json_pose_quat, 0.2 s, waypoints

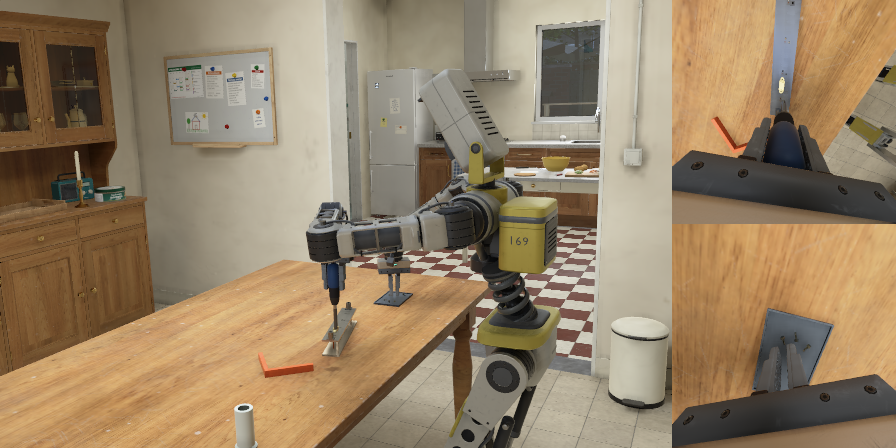R 487 -376 798, 0 0 -100, 85 52 0, 10. L 449 100 958, 0 0 -100, -98 -18 0, 36. Base. Camera -454 1612 1481, 50 -85 -19, -87 -50 -4
{"right": {"position": [0.487, -0.376, 0.798], "rotation": [0.001, 0.490, 0.872, -0.002], "gripper": 0.010}, "left": {"position": [0.449, 0.100, 0.958], "rotation": [0.001, 0.767, -0.642, 0.001], "gripper": 0.036}, "base": [0.000, 0.000, 0.000]}

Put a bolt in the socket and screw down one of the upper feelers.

{"right": {"position": [0.487, -0.376, 0.788], "rotation": [0.001, 0.486, 0.874, 0.000], "gripper": 0.008}, "left": {"position": [0.449, 0.100, 0.953], "gripper": 0.027}}
